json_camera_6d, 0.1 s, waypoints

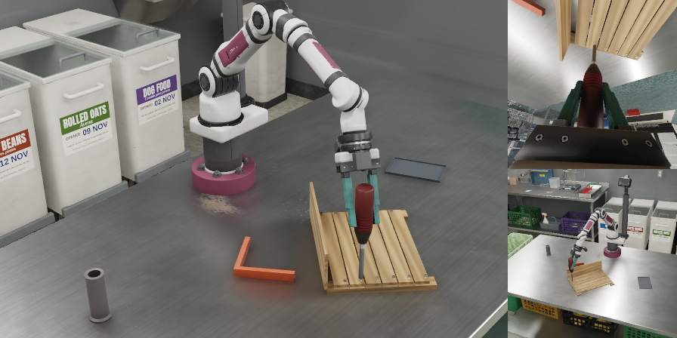R 220 101 1511, 11 99 0, 98 -11 16, 37. Camera 952, -3 -89 -45
{"arm": {"position": [0.220, 0.101, 1.511], "rotation": [-0.162, 0.021, 0.987, 0.980, -0.112, 0.163], "gripper": 0.037}}

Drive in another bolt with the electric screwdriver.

{"arm": {"position": [0.219, 0.104, 1.514], "rotation": [-0.162, 0.020, 0.987, 0.980, -0.111, 0.163], "gripper": 0.000}}
